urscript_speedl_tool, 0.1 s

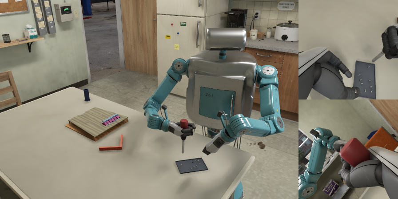R 213 672 1072, 99 2 11, 11 7 -99, 0, tips 34 65 102, 20 39 66, 6 39 66. L 258 721 988, -4 67 74, 70 -50 50, 14, tips 15 -26 124, 15 -68 125, 7 -44 74. Base. Camera 899, -1 43 90, 100 3 0

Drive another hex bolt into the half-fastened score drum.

speedl(in_tool([0.000, 0.000, 0.000, 0.00, 0.00, 0.00]), a=5) # right
rq_move(255) # right
set_thumb([-0.002, 0.002, -0.011]) # right
set_index([0.000, 0.000, 0.000]) # right
set_middle([0.000, 0.000, 0.000]) # right
speedl(in_tool([0.000, 0.000, 0.000, 0.00, 0.00, 0.00]), a=5) # left
rq_move(217) # left
set_thumb([0.000, 0.000, 0.000]) # left
set_index([0.000, 0.000, 0.000]) # left
set_middle([0.000, 0.000, 0.000]) # left
set_base([-0.064, -0.270, -0.29])
